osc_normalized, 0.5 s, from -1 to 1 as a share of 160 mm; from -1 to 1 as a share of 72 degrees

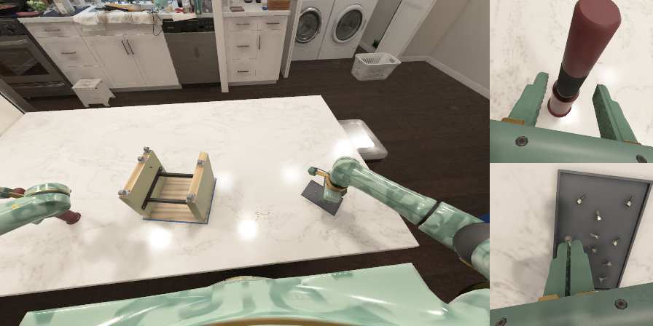R 398 -351 36, 5 -1 -100, 90 -44 5, 2. L 423 613 146, 30 73 -62, 92 -38 0, 50. Base. Camera 117 -8 680, 60 -6 -79, -11 -99 0

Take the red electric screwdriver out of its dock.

[0.179, 0.455, 0.255, -0.007, -0.329, -0.066, 1.00, 0.069, 0.168, -0.145, 0.001, 0.001, 0.000, 0.21, 0.000, 0.000, 0.000]
